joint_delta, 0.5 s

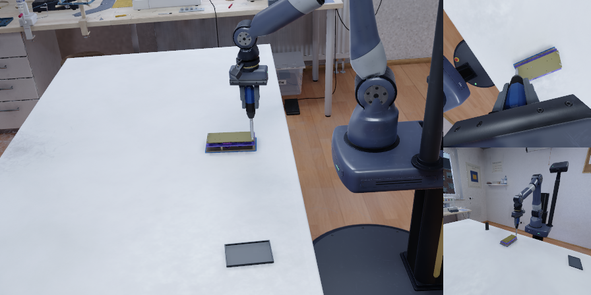R joints 11 19 101 0 60 -91, 420 -71 162, 0 0 -100, 99 -17 0, 28. Torso joints 430. Base. Camera 447 1427 900, 4 -86 -51, -100 0 -8

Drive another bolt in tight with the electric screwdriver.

R502503505499491497472 B500500500
